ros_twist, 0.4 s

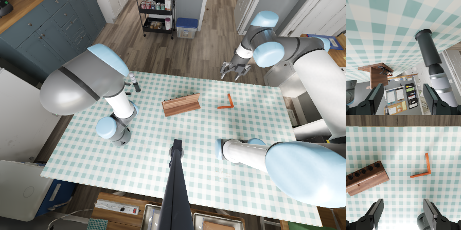R 431 -246 330, 1 1 -100, 0 -100 -1, 71. L 394 421 135, 39 -77 -50, 92 34 19, 71. Camera -100 9 842, 42 6 -91, 15 -99 0

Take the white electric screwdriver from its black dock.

right_twist: {linear: {x: 0.000, y: 0.000, z: 0.000}, angular: {x: 0.00, y: 0.00, z: 0.00}}
right_gripper: {position: 0.071}
left_twist: {linear: {x: 0.113, y: 0.117, z: -0.027}, angular: {x: -0.50, y: 0.18, z: 0.29}}
left_gripper: {position: 0.071}
